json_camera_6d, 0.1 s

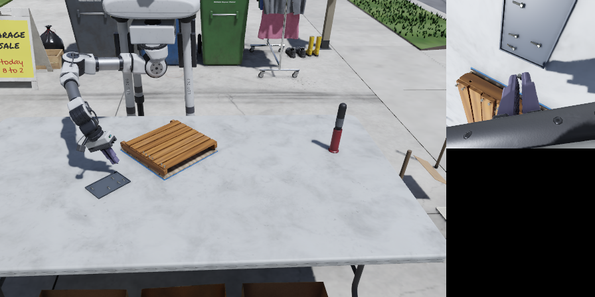R -432 47 1548, 43 76 49, -88 22 42, 6. Base. Camera 1727, 2 -84 -54
{"arm": {"position": [-0.432, 0.047, 1.548], "rotation": [-0.217, 0.607, -0.764, -0.879, 0.220, 0.424], "gripper": 0.006}, "base": [0.000, 0.000, 0.000]}

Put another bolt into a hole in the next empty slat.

{"arm": {"position": [-0.421, 0.038, 1.557], "rotation": [0.124, 0.545, -0.829, -0.893, 0.426, 0.146], "gripper": 0.000}, "base": [0.000, 0.000, 0.000]}
